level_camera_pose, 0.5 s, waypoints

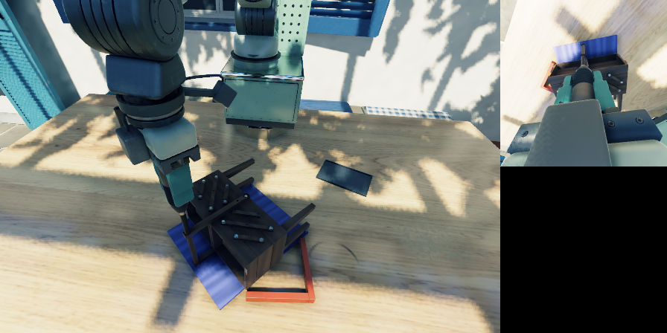R -108 261 245, -1 100 -1, -65 0 76, 32. Camera 502, 1 66 75, 100 -1 0
R473565311499600499435500576032

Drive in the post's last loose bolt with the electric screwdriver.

R473563311499600499435500576022
